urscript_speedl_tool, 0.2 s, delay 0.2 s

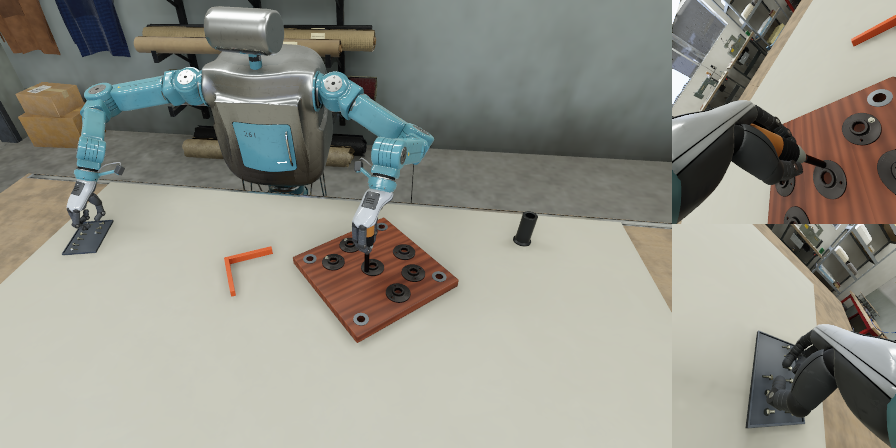R -751 755 956, 1 100 -1, -39 -1 -92, 9, tips 18 30 107, 18 63 108, 7 44 74. L 54 664 739, 6 100 -6, 50 2 86, 20, tips 15 -22 124, 25 -59 126, 7 -57 126. Base. Camera 1550, -2 63 78, 100 3 0

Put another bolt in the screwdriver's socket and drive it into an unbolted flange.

speedl(in_tool([0.007, -0.003, 0.058, 0.00, 0.00, 0.03]), a=5) # right
rq_move(232) # right
set_thumb([0.000, 0.000, 0.000]) # right
set_index([0.000, 0.000, 0.000]) # right
set_middle([0.000, 0.000, 0.000]) # right
speedl(in_tool([0.001, 0.002, -0.012, 0.00, 0.00, 0.00]), a=5) # left
rq_move(240) # left
set_thumb([0.000, 0.006, 0.006]) # left
set_index([-0.002, -0.010, 0.000]) # left
set_middle([0.000, 0.000, 0.000]) # left
set_base([0.000, 0.000, 0.00])
